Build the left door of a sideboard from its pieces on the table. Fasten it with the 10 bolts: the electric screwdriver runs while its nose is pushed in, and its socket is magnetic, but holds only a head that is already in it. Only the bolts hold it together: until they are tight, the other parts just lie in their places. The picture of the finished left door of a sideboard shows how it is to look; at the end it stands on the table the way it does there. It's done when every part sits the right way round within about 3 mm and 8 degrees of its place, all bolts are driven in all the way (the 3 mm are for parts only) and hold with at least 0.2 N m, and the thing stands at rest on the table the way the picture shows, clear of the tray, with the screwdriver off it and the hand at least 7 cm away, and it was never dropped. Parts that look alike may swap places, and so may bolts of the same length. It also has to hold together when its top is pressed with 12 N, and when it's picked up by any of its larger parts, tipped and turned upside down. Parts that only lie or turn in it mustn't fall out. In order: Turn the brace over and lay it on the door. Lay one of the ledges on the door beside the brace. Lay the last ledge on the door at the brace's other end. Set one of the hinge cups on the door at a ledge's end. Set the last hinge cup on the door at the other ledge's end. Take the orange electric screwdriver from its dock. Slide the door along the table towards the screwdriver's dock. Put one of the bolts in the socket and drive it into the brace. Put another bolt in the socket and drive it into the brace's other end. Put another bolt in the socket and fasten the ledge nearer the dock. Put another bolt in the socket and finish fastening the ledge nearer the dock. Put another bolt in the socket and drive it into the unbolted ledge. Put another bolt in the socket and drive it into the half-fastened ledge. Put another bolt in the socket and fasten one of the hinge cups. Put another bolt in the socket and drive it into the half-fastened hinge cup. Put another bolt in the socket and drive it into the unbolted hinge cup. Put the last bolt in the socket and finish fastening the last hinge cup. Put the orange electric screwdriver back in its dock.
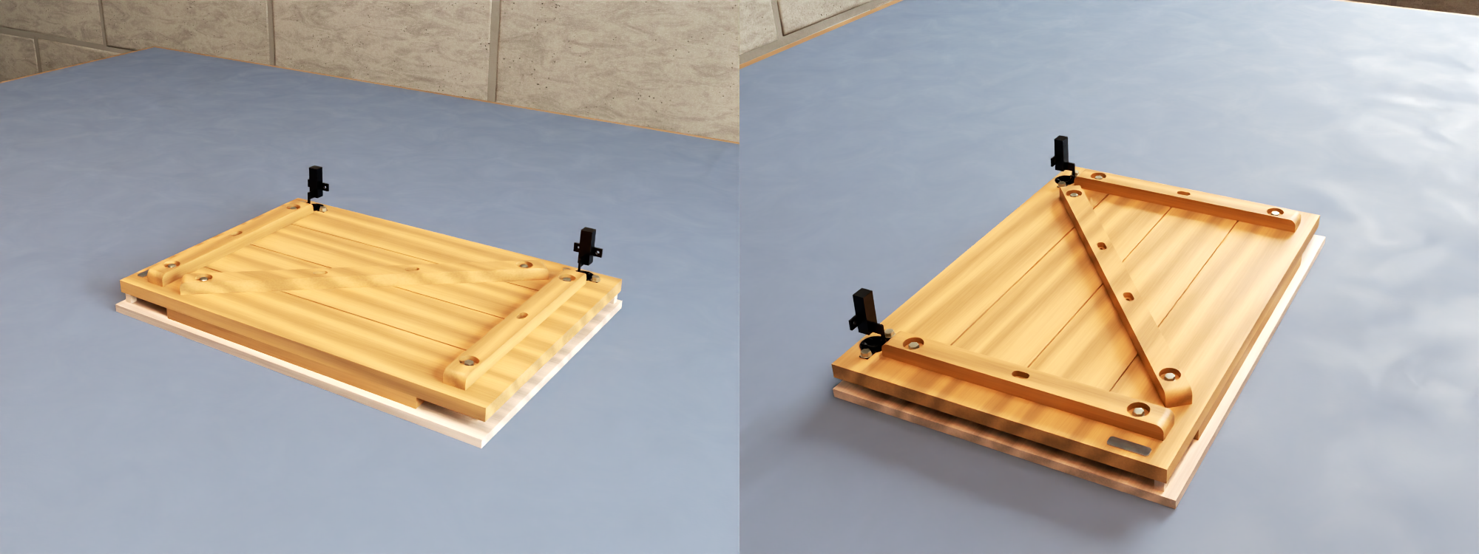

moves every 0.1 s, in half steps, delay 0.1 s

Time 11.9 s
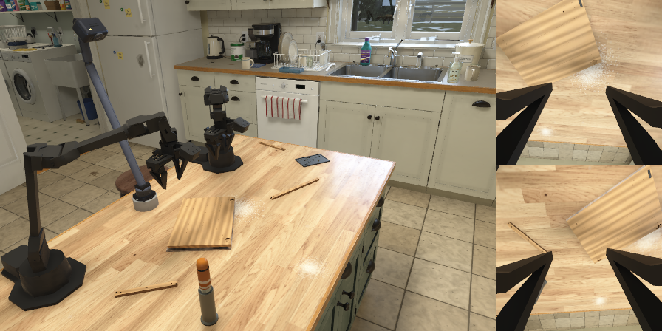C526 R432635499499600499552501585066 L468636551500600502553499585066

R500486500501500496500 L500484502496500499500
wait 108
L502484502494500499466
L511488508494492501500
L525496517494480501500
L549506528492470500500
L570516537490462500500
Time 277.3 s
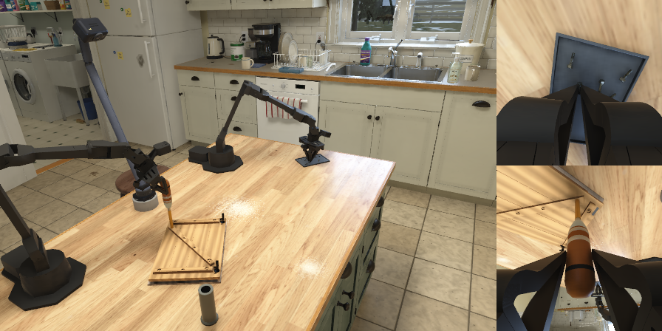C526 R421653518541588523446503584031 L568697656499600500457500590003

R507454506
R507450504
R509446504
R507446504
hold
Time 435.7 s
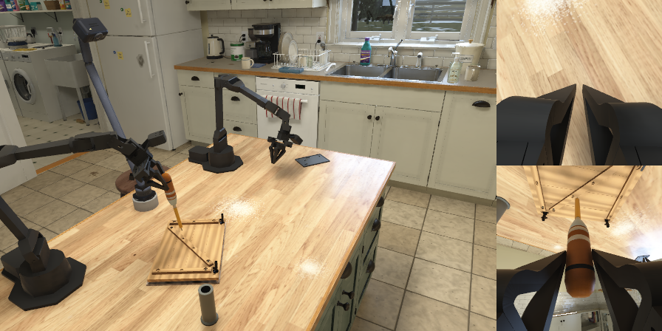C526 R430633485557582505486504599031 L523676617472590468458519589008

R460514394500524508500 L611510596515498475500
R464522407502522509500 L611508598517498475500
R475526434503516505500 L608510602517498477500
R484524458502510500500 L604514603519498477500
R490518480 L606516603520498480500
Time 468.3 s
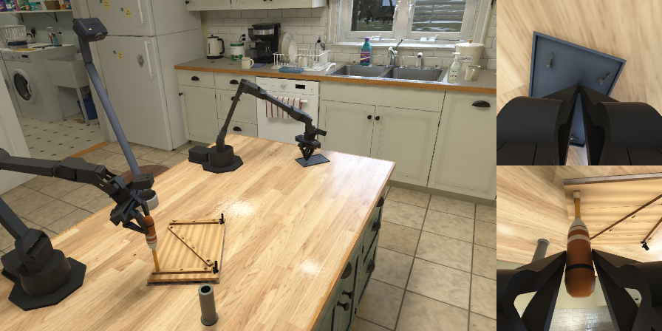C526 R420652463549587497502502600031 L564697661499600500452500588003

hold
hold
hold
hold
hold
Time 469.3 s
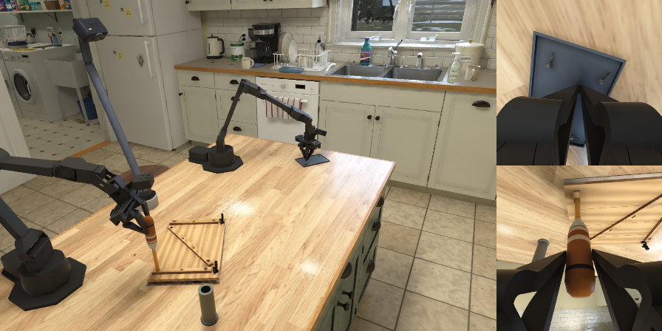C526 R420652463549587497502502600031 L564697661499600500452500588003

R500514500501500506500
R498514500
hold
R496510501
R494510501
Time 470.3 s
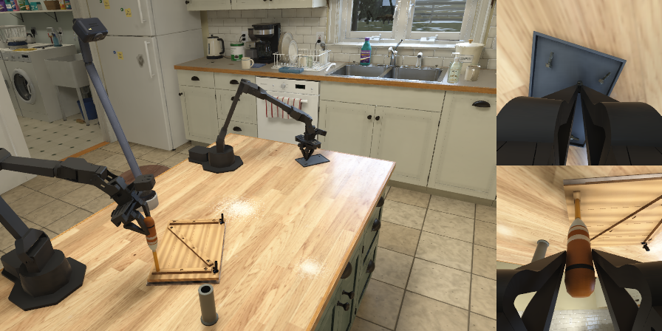C526 R420653463548588497502502600031 L564697661499600500452500588003

hold
R494514501
hold
hold
hold
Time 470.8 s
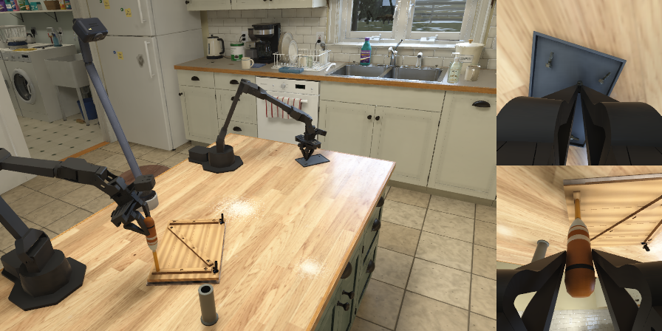C526 R420653463548588497502502600031 L564697661499600500452500588003

R496512501501500506500
hold
hold
hold
hold
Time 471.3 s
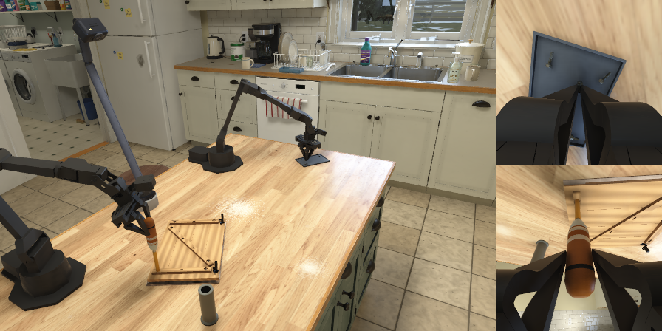C526 R420653463548588498500503600031 L564697661499600500452500588003

R494510499
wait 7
R496504499502502502500
R496488499501500496500
R498476498500500492500
R503468495500500492500
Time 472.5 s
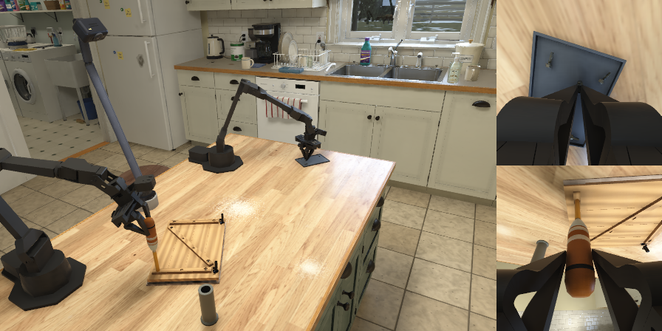C526 R420653463548587498501502600031 L564697661499600500452500588003

R507468497500500492500
R507468504500498492500
R507466504
R507466497500500490500
R507466495
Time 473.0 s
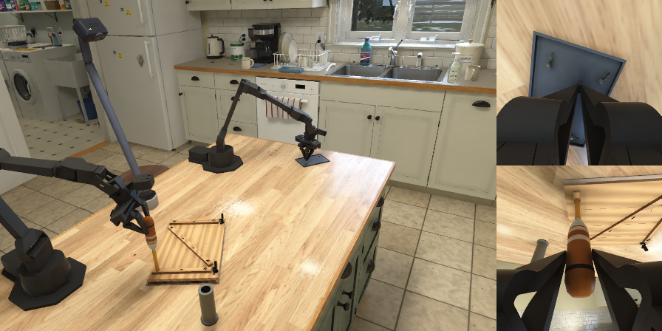C526 R420652463548587498501502600031 L564697661499600500452500588003

R508468502500500490500
R509468506
R508466502
R509464498
R507462495
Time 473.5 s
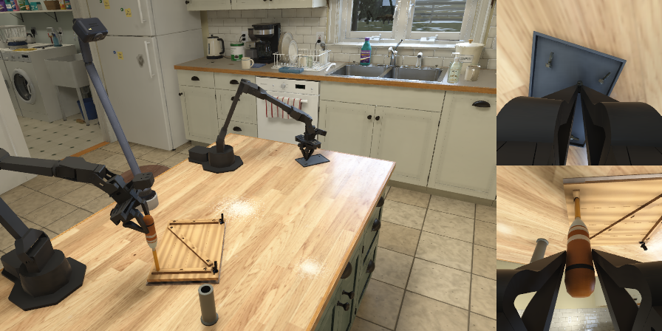C526 R420651463549587498501502600031 L564697661499600500452500588003

R509462496
hold
hold
hold
hold
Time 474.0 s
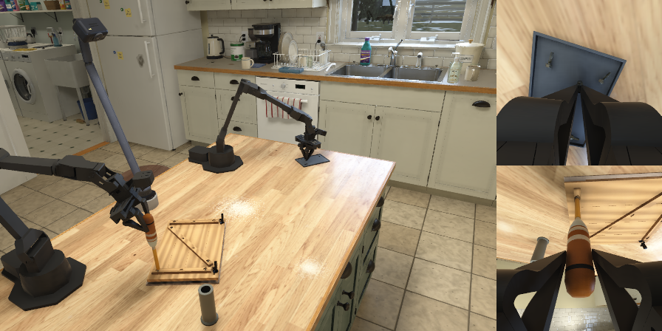C526 R420650463549587498501502600031 L564697661499600500452500588003

hold
hold
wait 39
R504462499 L507478495497500495500
R504444499 L511448494495500493500
R511434518500494488500 L493434474489498496500
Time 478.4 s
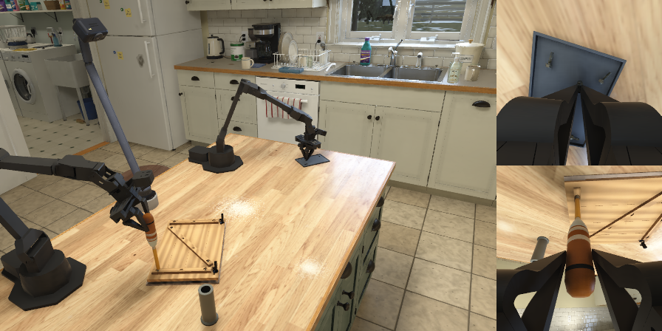C526 R420649463549587498501502600031 L564697661499600499452500588003

R517432548499488485500 L464432448484498501500
R528438581498480479500 L438440424479496504500
R542442606499478477500 L417456406478494510500
R550448616499476473500 L409462398477492514500
R553456621501476476500 L405466395477492514500
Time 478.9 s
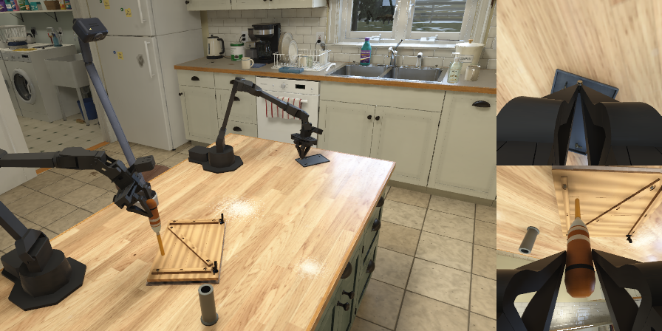C526 R424641475555584502492503600031 L554690649493599488448507585003

R550456625501476476500 L402468392478494516500
R550452626500476478500 L402466390480496516500
R549448630503474476500 L402464388480496518500
R552450633503474476500 L402462390481496521500
R551450631505474476500 L402464392483496521500
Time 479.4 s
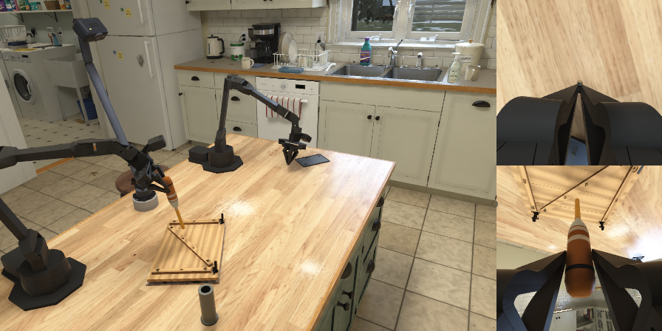C526 R432637500563577512475505597031 L534687627479594474443510582003

R549452628505474476500 L402468392483496523500
R552450627505474476500 L402470392485496523500
R556450628505474476500 L401470394485496525500
R556452628507474477500 L399474396488496528500
R554452627509472477500 L396480397490496531500
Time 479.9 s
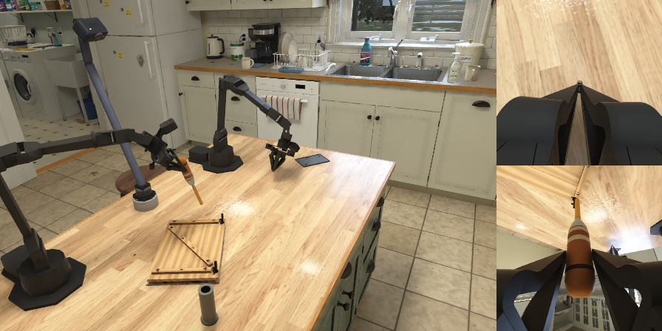C526 R442632526568569525459507591031 L514683606463586465439506579003

R551458619510474480500 L397480395492498531500
R550462604512476480500 L402480392492498531500
R542470584512480482500 L402480390493498533500
R532474566511482484500 L404478391493498533500
R519476547509486486500 L404472391496500532500
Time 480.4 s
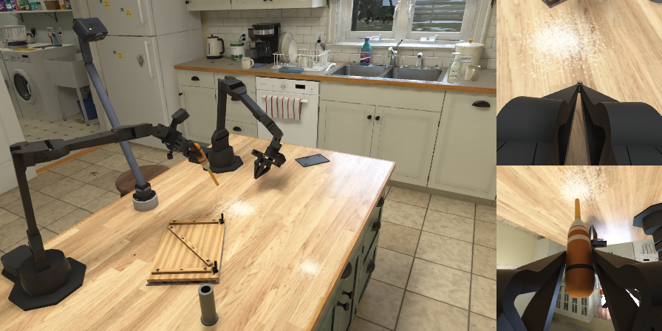C526 R451631546568562539445509583031 L494681585446574460437495577003

R512474533509490487500 L401468394498500532500
L403466403498500532500
R505468513508496491500 L411464415498500532500
R506468511 L428456430497502526500
L448442446494502517500
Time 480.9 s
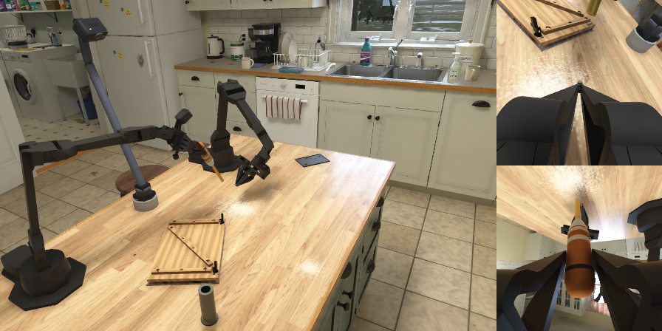C526 R452632551568559544440509580031 L474677567430560461439480577003

R505468507 L467444463
L480456476493500503500
L491464482
hold
L498468487
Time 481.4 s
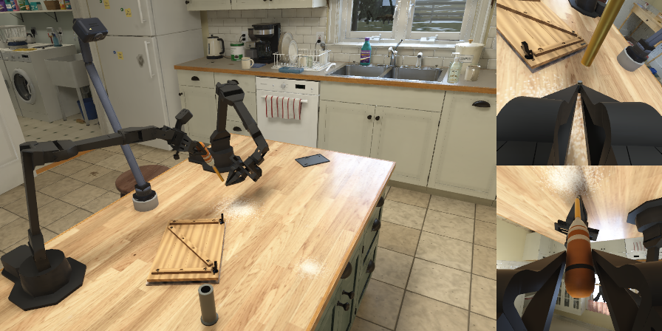C526 R452633551568559544440509580031 L468672562426556462441476577003

R501464504
R499462504
hold
hold
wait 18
L500468490
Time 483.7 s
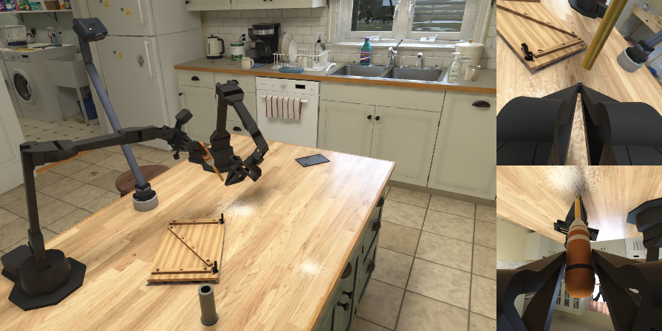C526 R452633552568559544440509580031 L468672561426555462441476577003

L498462487
L499460485
L497458485
L497458487
L498458489
L498460489
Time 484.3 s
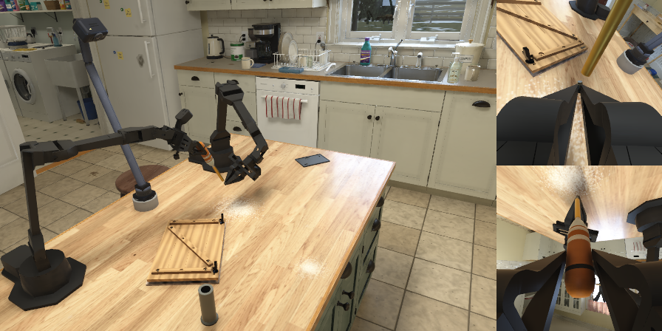C526 R452633552568559544440509580031 L467670560426555461441476577003

L498462491
L498464491
L497464493
L500464492
hold
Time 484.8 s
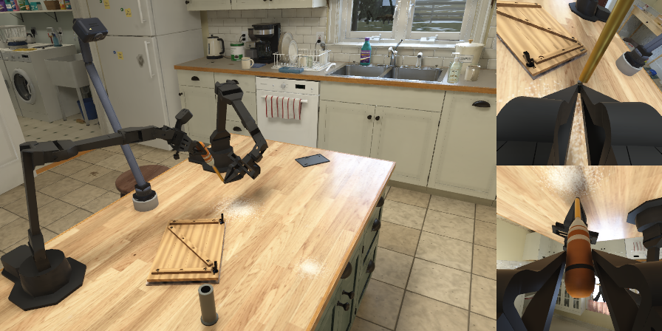C526 R452633552568559544440509580031 L467668560426555461441476577003

L500466492
hold
R502464502 L500466492
L498464491
R502464498 L496466491
R503464496 L494466491
R506464493 L492466490
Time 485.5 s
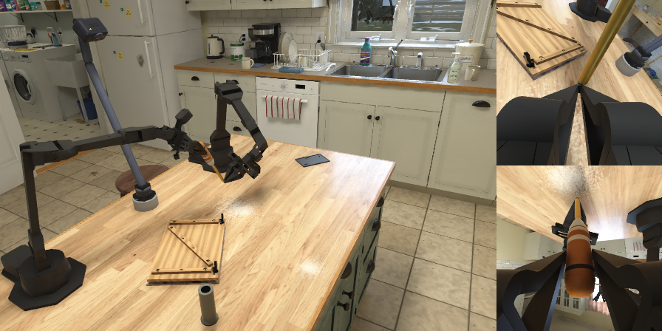C526 R452633552568559544440509579031 L467668560426556461441475577003

R508464491
R506464491 L492466490485506495500
R506464491 L492466490478510489500
L492466490468518485500
L490466490463522482500
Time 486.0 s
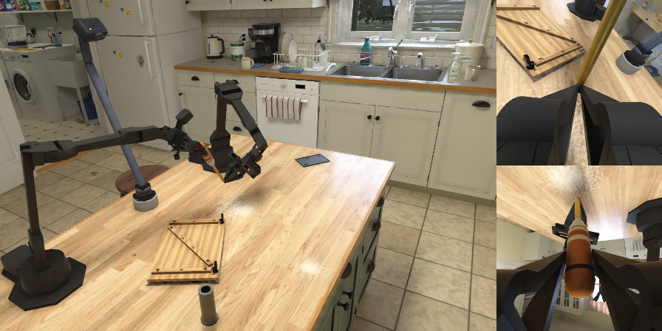C526 R453633551567559545440508579031 L467668559427556461443482581003

R506464493 L489464492461524482500
R505466495504500491500 L491462492463522482500
R502466498 L491462492468518485500
R500466500 L493466493474514489500
L491466492481510492500
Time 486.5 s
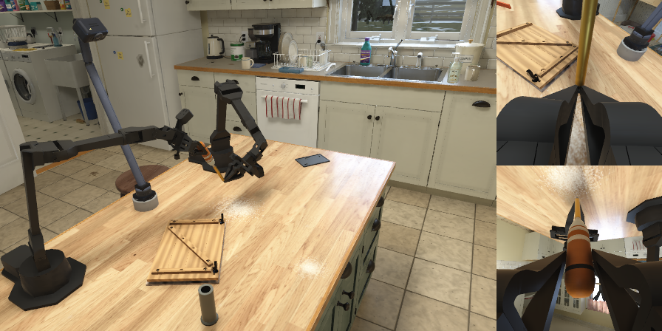C526 R453632551568558545440508579031 L467667559427556460454503589002

hold
hold
hold
hold
hold
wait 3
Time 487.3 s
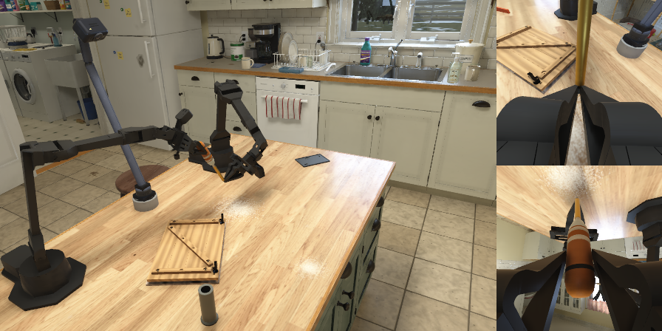C526 R453632552568558545440509579031 L467667559427556460455505589002

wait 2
R502468498506502493500
R502468498507508495500 L493466493
R504470501511514498500 L496466491490502498500
R504470501515524499500
R504470501516534499500 L496466491
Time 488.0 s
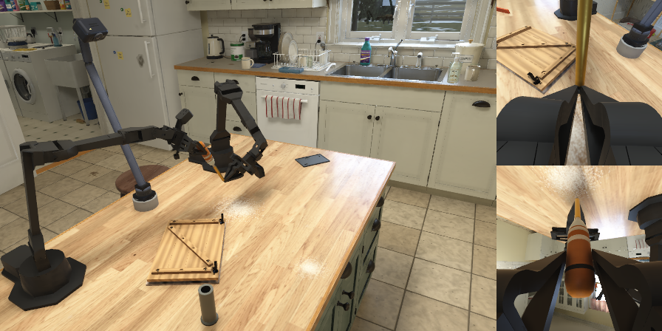C526 R453632551569558543444505583031 L467667559427556461456505589002

R504472503518538500500
R503472505516540499500
R504470503518540500500
R504470503518540502500
R504472503518540502500
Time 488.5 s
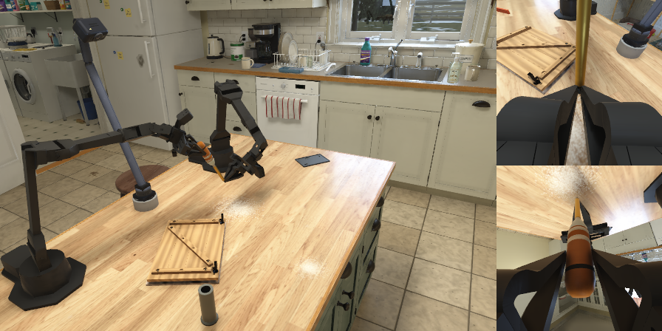C526 R453632551577557528471492595031 L467667559427556461456505589002

R502472502518540502500
R502472502520540502500
R502472502520542502500
R500474500520542502500
R500474500520542502500 L495466493
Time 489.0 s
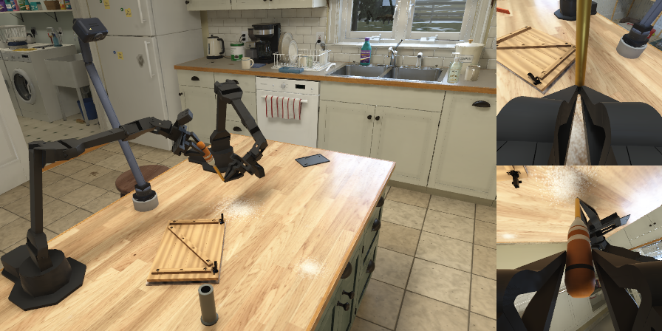C526 R453631550580559511502479598031 L467667559427556461456505589003

R500474500520542502500
R500474500520540502500
R500476500518534502500
R500476500516528501500
L495468493
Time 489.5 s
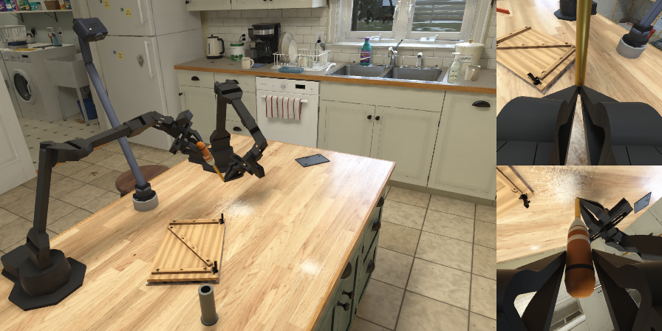C526 R453631550578563496530468590031 L467667559427556461456505590003

R502476502
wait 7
L495468493
hold
hold
hold
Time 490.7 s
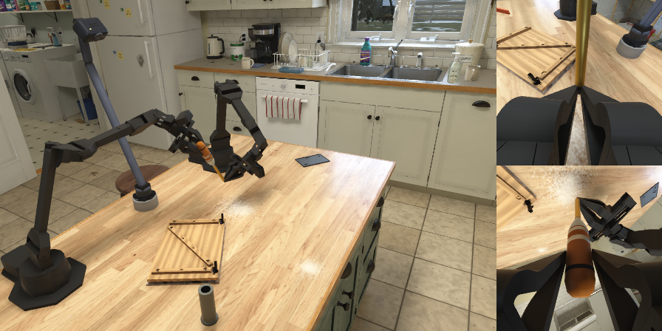C526 R453631550577564493535467588031 L467667559427556460456505590003

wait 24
L495468493493500496513
L497470493
L499472494
hold
hold
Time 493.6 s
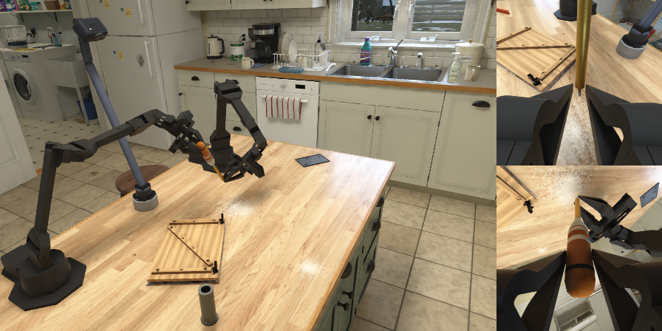C526 R453631550576564493535467588031 L467666559427556461456505590016

L508484502494500499500
L514498509496500499500
L523504515498500500500
L531508517
L528508514
L522506511
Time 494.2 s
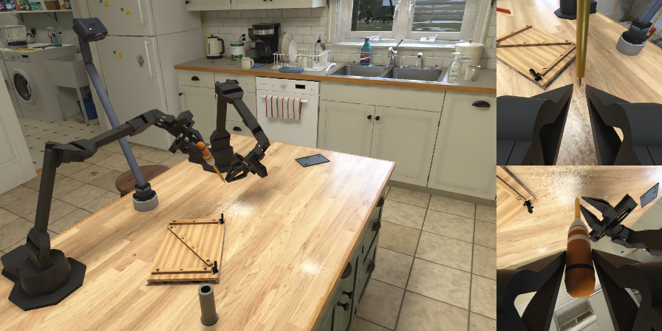C526 R453631550576564493535467588031 L471668561427556460456506589016

L515502507
L507498504
hold
hold
hold
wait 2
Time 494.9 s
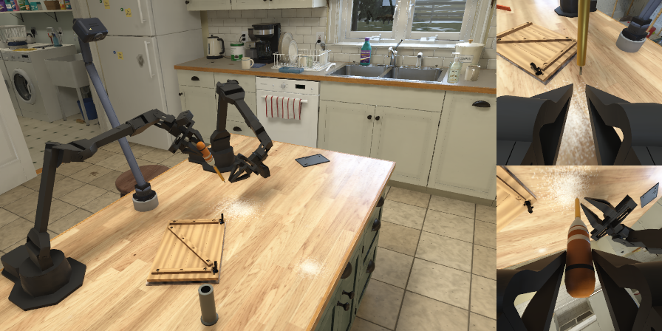C526 R453631550576564493535467588031 L473669562427556460456506589016

hold
hold
hold
hold
hold
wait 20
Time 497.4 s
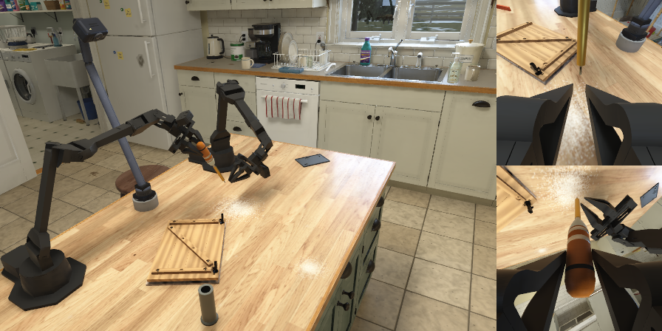C526 R453631551576564493535467588031 L472669562427556460456506590016

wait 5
L502492500
R500470498500496498500 L510480502489504492500
R501464494498490502500 L519468506479510481497
R497446487495484503500 L536468522466520467500
R492428478495480503500 L551474539455532452497
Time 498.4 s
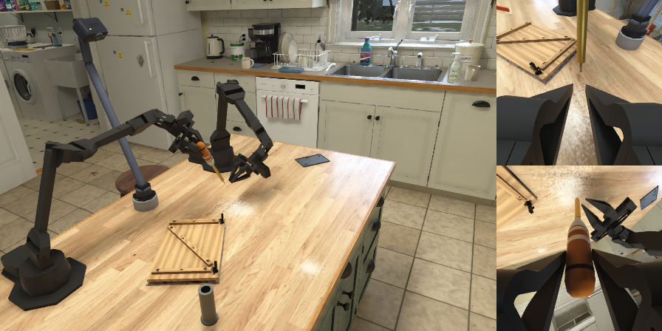C526 R453631551575566495532471590031 L474669563428557461460511591013

R480430469493476505500 L571486561447542440497
R466436465490470508500 L586496579445552432500
R451448459487464512500 L598500589445558428497
R441464459485460515500 L603502596450562426500
R439466461485456513500 L604502599456564428506
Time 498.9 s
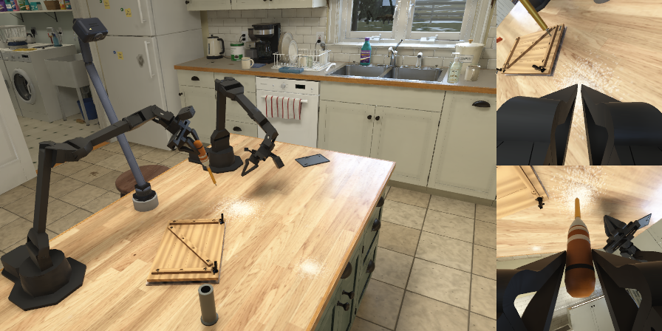C526 R448630546567574501514486598031 L489670577442571461507553584002

R438464465489452512500 L604502599459568428500
R439466469492450509500 L604504599463572431500
R437472469494450507500 L605506597467576432500
R435478468495452505500 L609502598473580431500
R433482468497454504500 L613498596476582430500
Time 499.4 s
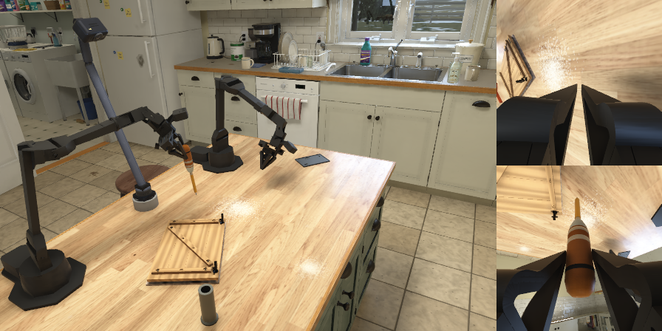C526 R437631541556582511483499599031 L507673595458583465566555551006

R433486466497456504500 L615498595479586434500
R437492467500458502500 L613506596484588440500
R449504469502460500500 L608512600491590445500
R462516474502464498500 L606520601496590448500
R476518477505476497500 L608520602500592451500
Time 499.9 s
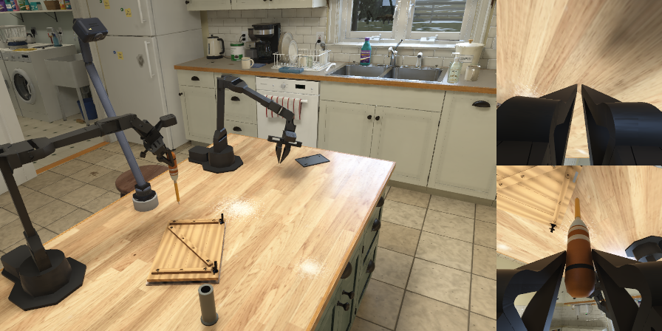C526 R424637534544587523449503586031 L530677618477594475597519482006

R486512479 L610520602503594454500
R492504480507496493500 L612520602506596458500
R496498481 L610520602510596461500
R497490485 L600526590513592468500
R498484487 L587530575514586472500
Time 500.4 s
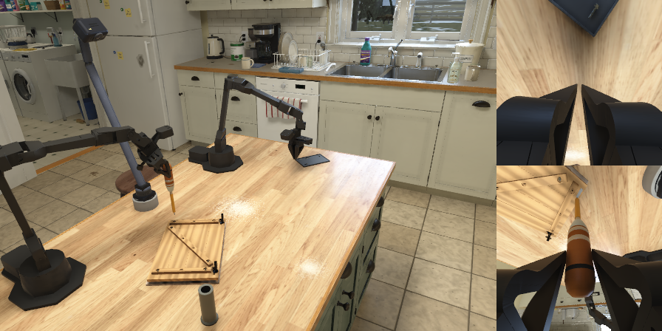C526 R422645530541588526442503582031 L549684639492599489562496422006

R500480492 L569530551513572478500
R501478494 L554526534512556482500
L532522521509538487500
R501474496 L514520513507524493500
L502512509
